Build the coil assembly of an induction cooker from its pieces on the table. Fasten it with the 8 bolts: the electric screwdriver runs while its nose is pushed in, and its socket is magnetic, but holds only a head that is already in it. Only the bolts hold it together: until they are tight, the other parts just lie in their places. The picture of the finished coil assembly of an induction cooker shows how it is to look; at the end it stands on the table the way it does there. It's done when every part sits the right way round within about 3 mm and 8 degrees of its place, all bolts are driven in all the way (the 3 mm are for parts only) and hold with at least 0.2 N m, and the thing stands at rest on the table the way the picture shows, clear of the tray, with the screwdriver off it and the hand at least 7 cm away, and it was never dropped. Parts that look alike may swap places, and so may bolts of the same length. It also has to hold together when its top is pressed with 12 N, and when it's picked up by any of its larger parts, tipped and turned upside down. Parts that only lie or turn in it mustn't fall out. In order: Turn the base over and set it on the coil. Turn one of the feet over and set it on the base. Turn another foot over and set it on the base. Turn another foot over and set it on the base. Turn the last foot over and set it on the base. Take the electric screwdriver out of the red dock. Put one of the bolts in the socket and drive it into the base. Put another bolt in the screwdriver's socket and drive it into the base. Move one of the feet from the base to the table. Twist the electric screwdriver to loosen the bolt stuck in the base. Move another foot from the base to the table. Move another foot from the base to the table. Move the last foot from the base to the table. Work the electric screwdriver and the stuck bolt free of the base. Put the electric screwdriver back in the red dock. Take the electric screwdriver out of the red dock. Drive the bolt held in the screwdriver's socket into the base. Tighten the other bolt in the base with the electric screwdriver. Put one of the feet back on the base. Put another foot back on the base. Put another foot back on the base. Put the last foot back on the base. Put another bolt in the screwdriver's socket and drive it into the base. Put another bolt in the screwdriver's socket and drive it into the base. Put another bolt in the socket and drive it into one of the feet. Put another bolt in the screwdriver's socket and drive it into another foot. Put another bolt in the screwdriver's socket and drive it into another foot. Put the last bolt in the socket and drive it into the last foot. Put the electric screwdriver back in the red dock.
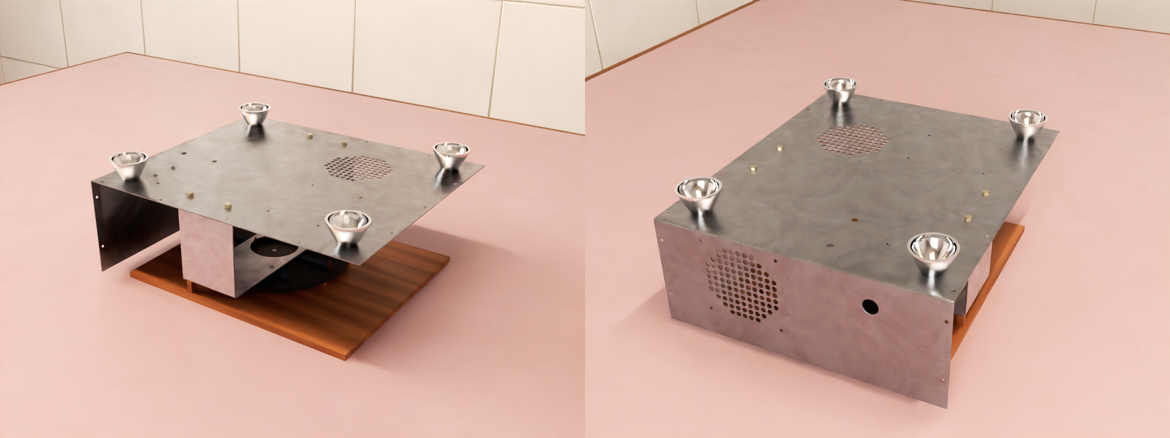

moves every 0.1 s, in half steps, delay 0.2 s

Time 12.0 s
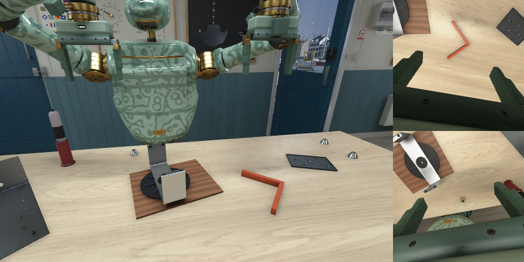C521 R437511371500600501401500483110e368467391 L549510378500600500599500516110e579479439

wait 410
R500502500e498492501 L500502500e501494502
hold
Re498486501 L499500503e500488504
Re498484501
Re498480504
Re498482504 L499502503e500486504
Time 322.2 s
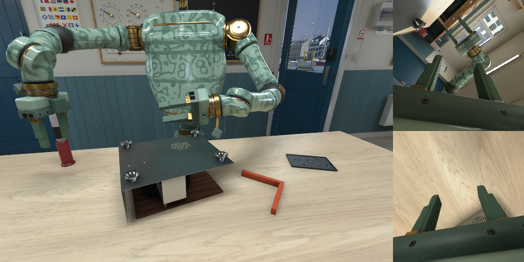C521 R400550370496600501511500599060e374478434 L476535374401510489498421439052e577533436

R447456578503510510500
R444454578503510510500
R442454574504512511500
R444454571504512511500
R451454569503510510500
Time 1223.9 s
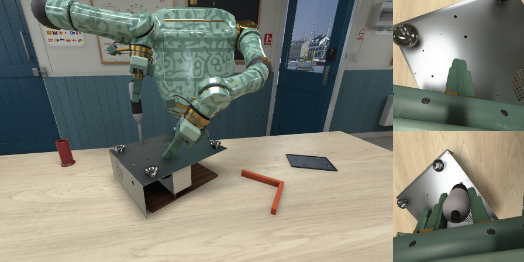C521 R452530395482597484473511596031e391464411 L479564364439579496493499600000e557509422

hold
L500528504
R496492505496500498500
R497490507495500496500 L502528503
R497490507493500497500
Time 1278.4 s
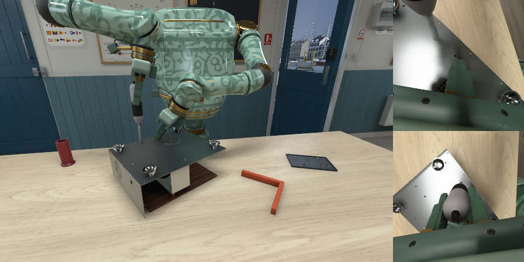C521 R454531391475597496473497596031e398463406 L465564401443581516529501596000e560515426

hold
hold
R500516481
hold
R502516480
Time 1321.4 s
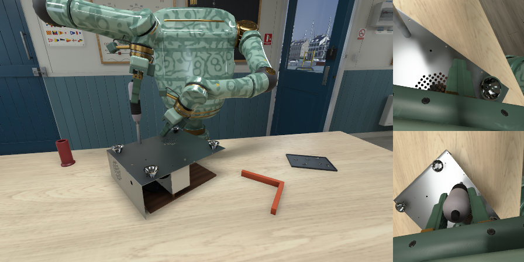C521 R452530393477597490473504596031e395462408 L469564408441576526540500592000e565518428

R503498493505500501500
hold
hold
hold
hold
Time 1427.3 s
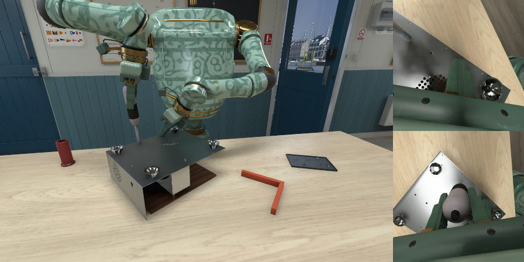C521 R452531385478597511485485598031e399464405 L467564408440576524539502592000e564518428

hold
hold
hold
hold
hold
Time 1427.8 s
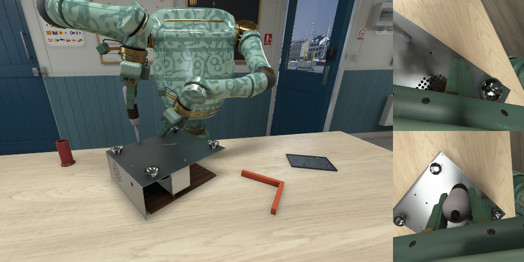C521 R452531385478597511485485598031e399464405 L467564408440576524539502592000e564518428

hold
hold
hold
hold
hold
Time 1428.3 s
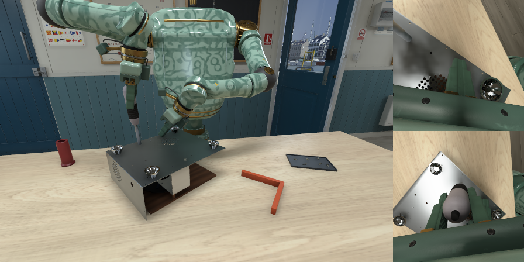C521 R452531385478597511485485598031e399464405 L467564408440576524539502592000e564518428

hold
hold
hold
hold
hold
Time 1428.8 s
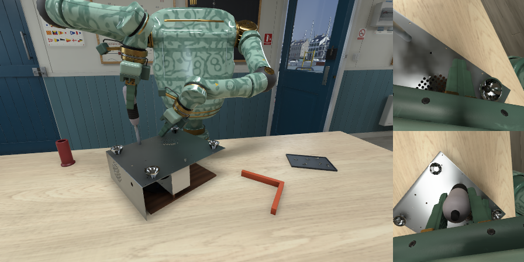C521 R452531385478597511485485598031e399464405 L467564408440576524539502592000e564518428

hold
hold
hold
hold
hold
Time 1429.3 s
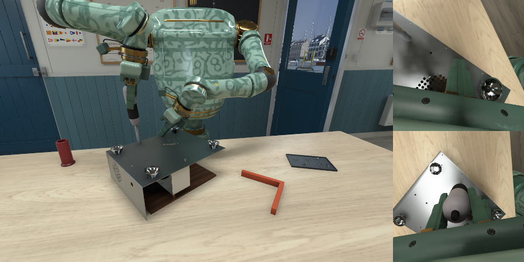C521 R452531385478597511485485598031e399464405 L467564408440576524539502592000e564518428

hold
hold
hold
hold
hold
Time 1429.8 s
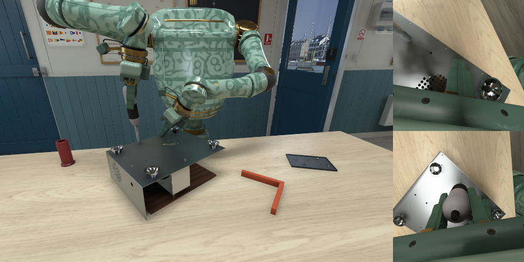C521 R452531385478597511485485598031e399464405 L467564408440576524539502592000e564518428

hold
hold
hold
hold
hold
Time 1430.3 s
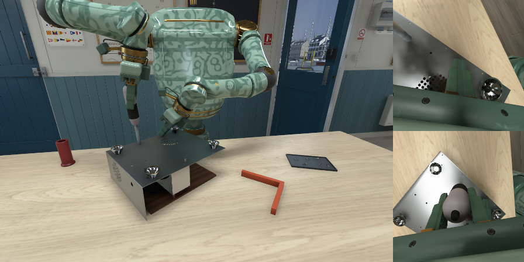C521 R452531385478597511485485598031e399464405 L467564408440576524539502592000e564518428

hold
hold
hold
R503516482504496500500
R503516482504486500500
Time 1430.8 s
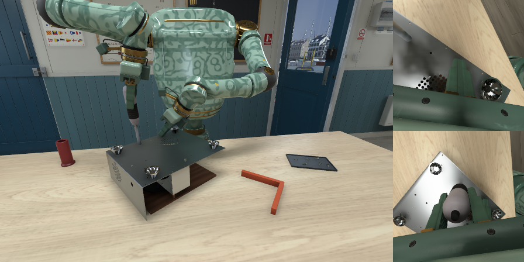C521 R452531385478597511485485598031e399464405 L467564408440576524539502592000e564518428

R504516484504478500500
R506516483504476500500
R506516483504476500500
R509516483505474501500
R509514483504474502500
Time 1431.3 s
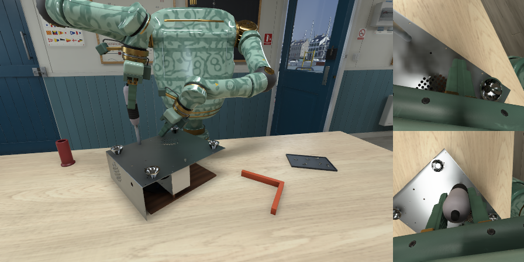C521 R452531385478597507468486594031e399463406 L467564408440577524539502592000e564518428

R510516485505474504500
R510516482505476504500
R509516483
hold
hold
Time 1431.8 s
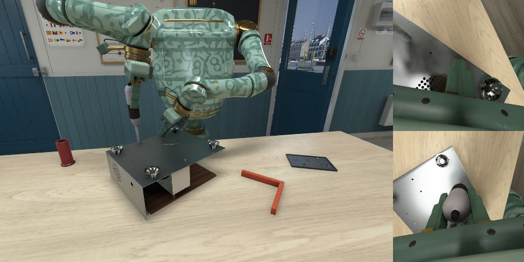C521 R453531385477597502453487587031e399462406 L467564408440577524539502592000e564518428

hold
hold
hold
hold
hold
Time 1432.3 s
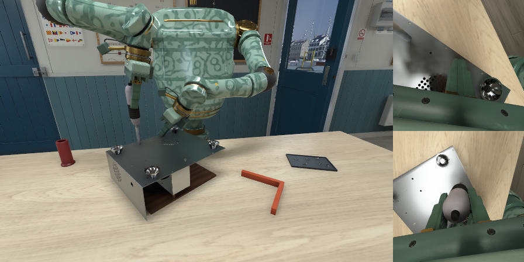C521 R453531385477597502453487587031e399462405 L467564408440577524539502592000e564518428

hold
hold
hold
R509516483505488504500
R509516483504476502500
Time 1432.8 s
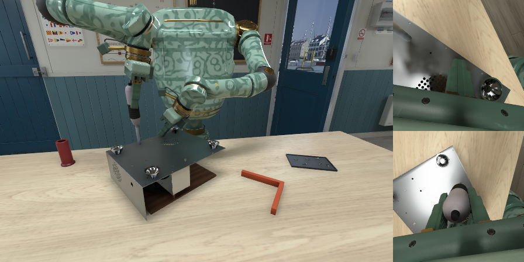C521 R453531385477597502453487587031e399462405 L467564408440577524539502592000e564518428

R510514485504472502500
R511514484504472502500
R512514486504472502500
R512514486502472503500
R515514486502472503500
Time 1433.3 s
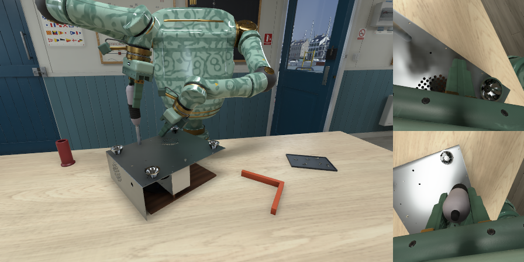C521 R454531386478598497436488576031e399461406 L468564408440577524539502592000e564518428

R515516486502472503500
R514516485502480503500
hold
R511516484502494503500
hold
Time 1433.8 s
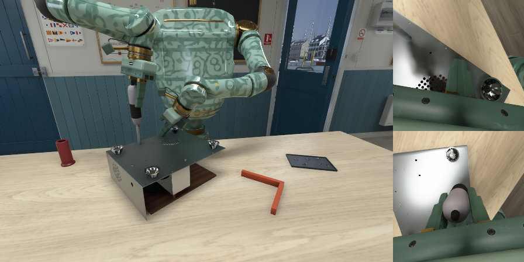C521 R454531386479598493424489564031e398460406 L468564408441577524539502592000e564518428

hold
hold
hold
hold
hold
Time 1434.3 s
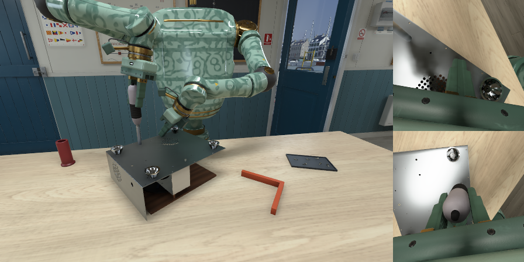C521 R454531386480598492424489564031e398460407 L468564408440577524539502592000e564518428

R513516483502492503500
R514514485502480503500
R515514486501472502500
R516514488501472502500
R518514487499470503500
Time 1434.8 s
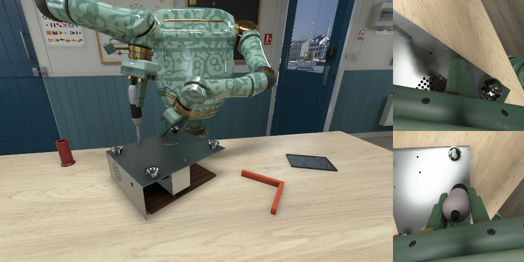C521 R455531387481598490417490555031e398459407 L468564408441577524539502592000e564518428

R519514489499470503500
R519514489499476503500
hold
hold
R515514486
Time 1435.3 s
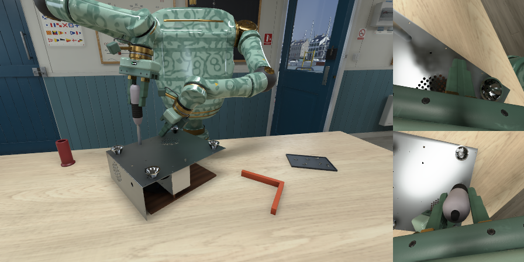C521 R455531387483598486409490539031e397458407 L468564408441577524539501592000e564518428

hold
hold
hold
hold
hold
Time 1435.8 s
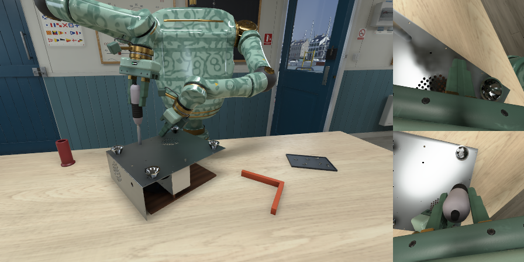C521 R455531387483598486409490539031e397458408 L468564408441577524539502592000e564518428

R515514486501494502500
R516514488499488503500
R517514490499482503500
R517514490499480503500
R518514491499480503500
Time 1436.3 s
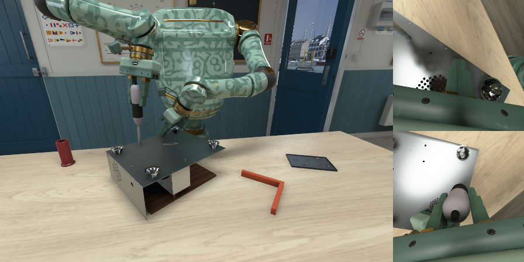C521 R456531388484597484406490532031e397458408 L468564408441577524539501592000e564518428

R519514493499480503500
R520514495499480503500
R520514495500480504500
R519514493502482503500
hold
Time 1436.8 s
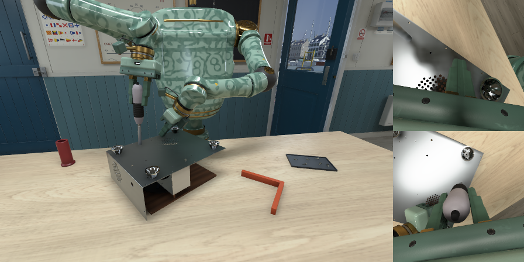C521 R456531389486597481402489518031e396457408 L468564408441577524539501592000e564518428

hold
hold
hold
hold
hold
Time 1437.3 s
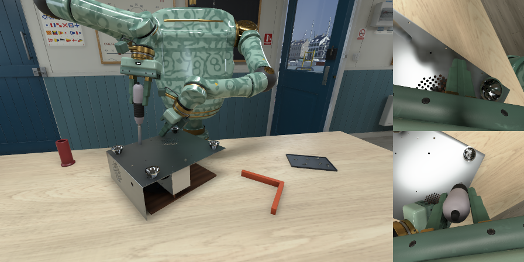C521 R456531389486597480402489516031e396457408 L468564408441577524539501592000e564518428

hold
hold
R517514490501496502500
R516514492499494503500
R518514494499490503500
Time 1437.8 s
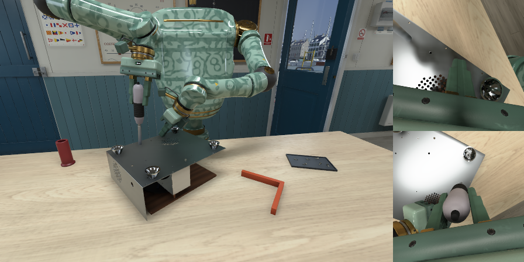C521 R456531389486597480402489516031e396457408 L468564408441577524539501592000e564518428

R517514497498488504500
R517514497498490504500
R517514497498490504500
R518516499498490504500
R518514499498490504500
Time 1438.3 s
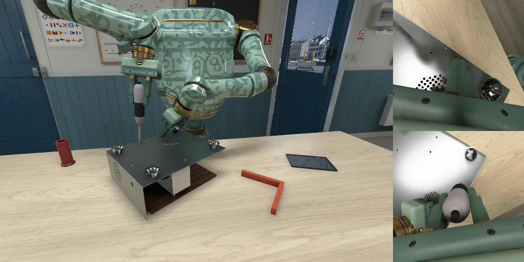C521 R457531390487596477401489511031e396457408 L468564408441577525539501592000e564518428

R518514499498488504500
hold
R519514496
hold
hold
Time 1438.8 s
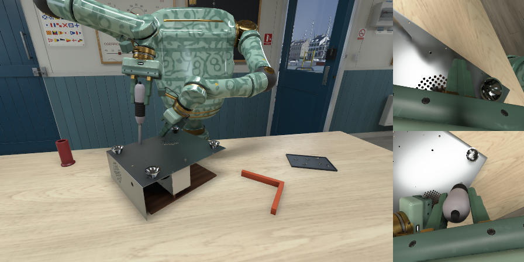C521 R457531391487596475401489506031e396456409 L468564408441577525539501592000e565517428

hold
hold
hold
hold
hold
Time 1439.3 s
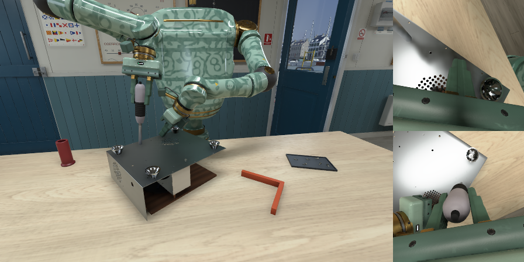C521 R457531391488596474401489506031e396456409 L468564408441577525539501592000e565517428

R518516494500496504500
R517516497499496505500
R518516499497496507500
R519514500496496509500
R520514502496496509500
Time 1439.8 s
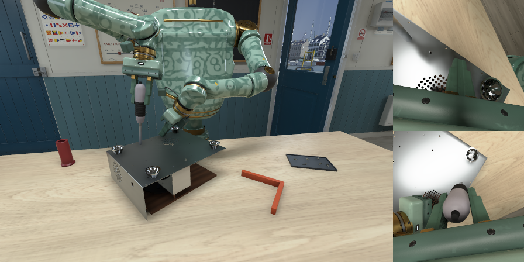C521 R457531391487596473401489507031e396456408 L468564408441577525539501592000e565517428

R520514502496496509500
hold
hold
R516516500
hold
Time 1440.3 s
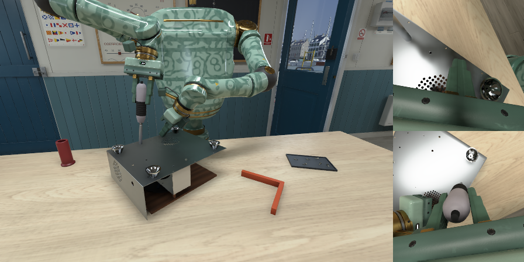C521 R458531392486595471401488507031e397456408 L468564408441577525540500592000e565517428

R516516500499496510500
hold
hold
hold
hold
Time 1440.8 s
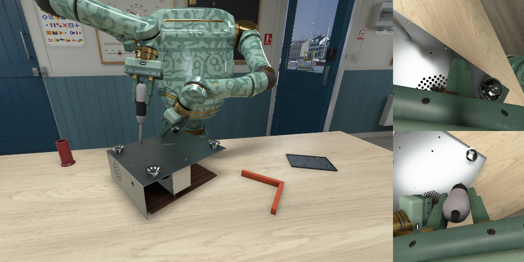C521 R458531392486595471401488507031e398456408 L468564408441577525540500592000e565517428

hold
hold
R516514500500496507500
R514514501 L499522503
R515514502500496504500
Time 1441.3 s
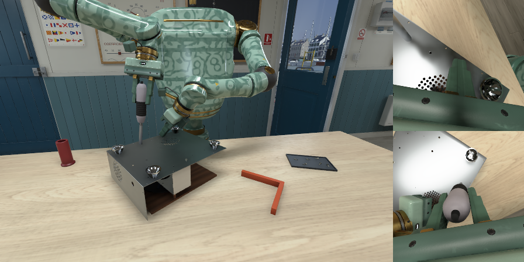C521 R457531392486595471401488507031e397456408 L468564408441577525540500592000e565517428

R515514502 L498520501
R515514502500496504500
R515514502499494503500
hold
R515514502500496504500
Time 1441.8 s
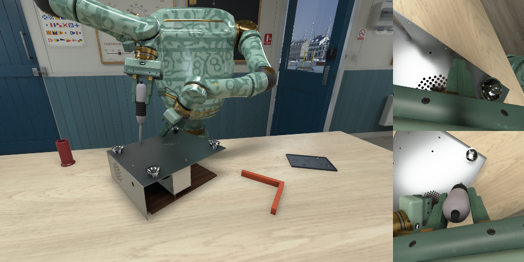C521 R457531392487595470401489507031e396456408 L468564408441577525540500592000e565517428

hold
hold
hold
hold
hold
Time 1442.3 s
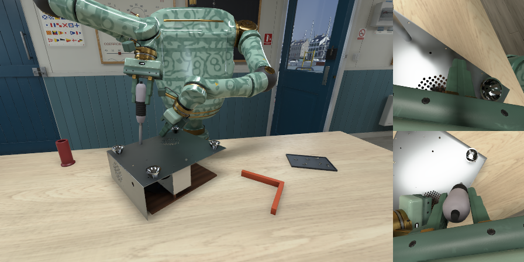C521 R457531392487594470401489507031e396456408 L468564408441577525540500592000e565517428

hold
hold
hold
hold
hold
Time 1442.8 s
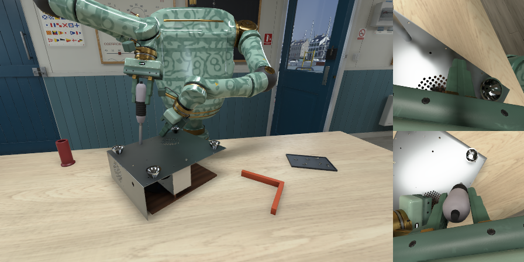C521 R457531392488594470401489507031e396456408 L468564408441577525540500592000e565517428

hold
hold
hold
hold
hold
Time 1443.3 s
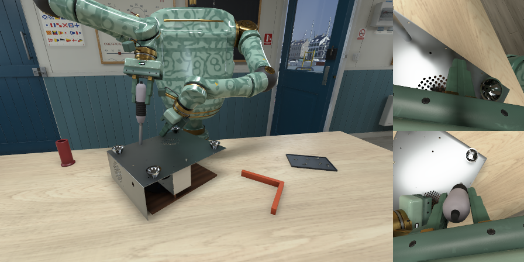C521 R457531392487594470401489507031e396456408 L468564408441577525540500592000e565517428

hold
hold
hold
hold
hold
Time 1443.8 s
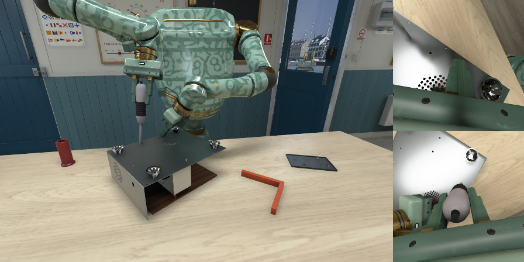C521 R457531392488594470401489507031e396456408 L468564408441577525540500592000e565517428

hold
hold
R515512502
hold
hold
